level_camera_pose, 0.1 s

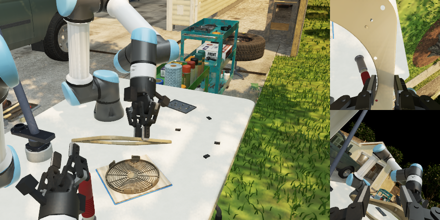R -219 408 593, -12 -39 91, 82 -56 -13, 48. L -61 447 774, -1 81 -59, 66 -44 -61, 28. Camera 732, 0 44 90, 100 -1 0
R445602398488461591582444487048 L485612443499581441566456439028

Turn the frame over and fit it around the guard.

L485624448498590456561466429018
